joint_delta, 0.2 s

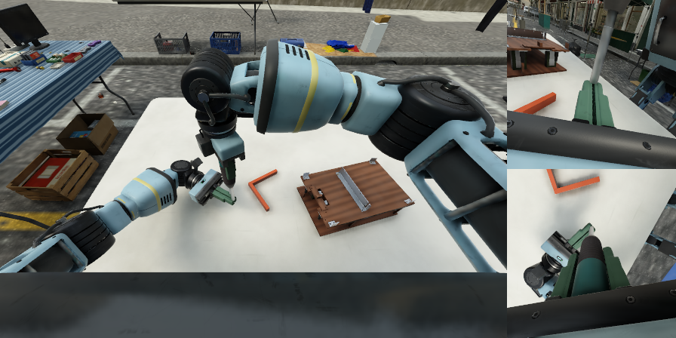R joints 112 3 -84 89 -89 96 -34, 431 63 264, 0 -1 -100, -86 -51 0, 33. L joints 65 24 -63 56 142 -91 72, 435 69 100, -50 -86 0, -86 50 0, 2. Torso joints 454. Base. Camera 160 0 603, 62 0 -78, 0 -100 0

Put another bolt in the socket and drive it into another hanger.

R501500500501499500501468 L500500500500500500500507 B500500500
